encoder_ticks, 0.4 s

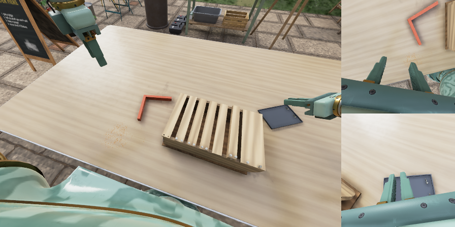R joints 80 70 -74 98 -98 46 -28, 620 -322 88, 56 45 -70, 62 -79 -2, 11. L joints 148 66 -115 114 -109 119 -25, 451 330 246, -1 0 -100, -50 -86 1, 49. Torso joints 201. Base. Head 18 57. Camera 196 22 460, 52 17 -84, 31 -95 0
2959,2840,1207,3164,931,2568,1728,11,3727,2796,736,3342,807,3400,1765,49,201,0,0,2048,2252,2695

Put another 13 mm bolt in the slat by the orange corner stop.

2810,2791,1315,2948,1255,2481,1324,11,3727,2796,736,3342,807,3401,1765,49,201,0,0,2048,2252,2695
